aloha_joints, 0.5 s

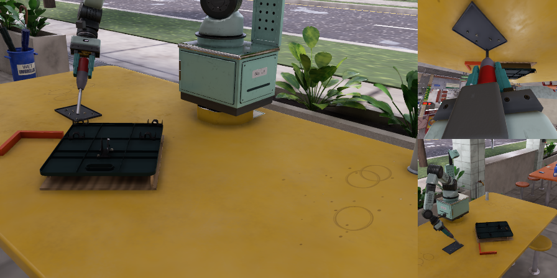R joints 61 50 -5 105 54 53 15, 305 -367 131, 47 41 -78, -78 61 -15, 35. Camera 1030 853 479, -69 -61 -39, -67 74 2
[1.067, 0.881, -0.087, 1.833, 0.951, 0.923, 0.266, 0.38]

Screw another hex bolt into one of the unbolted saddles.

[1.272, 1.143, -0.048, 1.609, 0.981, 1.241, 0.313, 0.27]
